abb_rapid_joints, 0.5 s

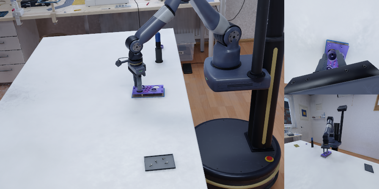R joints -22 48 76 0 56 -2, 536 191 56, 0 0 -100, 41 -91 0, 30. Torso joints 430. Base. Camera 443 1707 900, 4 -86 -51, -100 -1 -8
MoveAbsJ [-21.9,47.7,76.2,-0.1,55.9,-2.3], vmax, fine, tool0;
g_MoveTo 30.2;
Set_torso [430.0];
Set_base [0.0,0.0,0.0];

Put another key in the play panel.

MoveAbsJ [-21.9,48.5,76.3,-0.1,55.0,-2.3], vmax, fine, tool0;
g_MoveTo 0.1;
Set_base [0.1,-0.2,0.0];
